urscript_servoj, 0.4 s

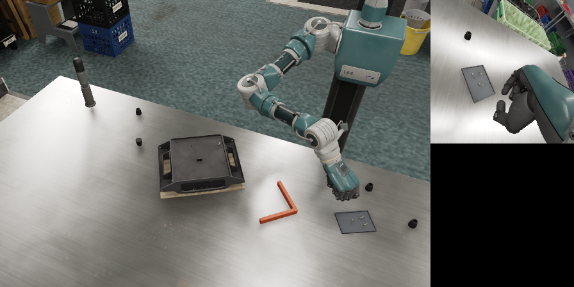R joints 71 27 -69 90 79 -65 -10, 567 55 120, -1 0 -100, 39 92 0, 4, tips 18 33 106, 18 61 107, 6 43 74, -10 40 66, -21 39 59. Torso joints 615. Base. Camera 1332 -39 1010, -65 -27 -71, -39 92 1
servoj([1.2342, 0.4713, -1.2030, 1.5728, 1.3724, -1.1362, -0.1669])
rq_move(245)
set_thumb([0.018, 0.033, 0.106])
set_index([0.018, 0.061, 0.107])
set_middle([0.006, 0.043, 0.074])
set_ring([-0.010, 0.040, 0.066])
set_little([-0.021, 0.039, 0.059])
set_torso([0.615])
set_base([0.000, 0.000, 0.0000])

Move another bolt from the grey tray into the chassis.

servoj([1.2389, 0.2940, -1.2217, 1.3157, 1.5385, -1.1652, -0.5831])
set_thumb([0.018, 0.034, 0.106])
set_index([0.018, 0.060, 0.107])
set_ring([-0.010, 0.040, 0.065])
set_torso([0.614])
set_base([0.000, 0.000, 0.0001])
